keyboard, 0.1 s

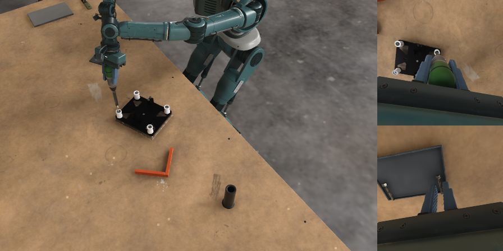R -388 1221 1504, 0 100 0, 33 0 95, 13. L -304 997 1021, -14 96 -23, -86 0 51, 33. Base. Camera 1256, 0 78 62, 100 0 0

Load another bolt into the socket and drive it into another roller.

L> f1 x32
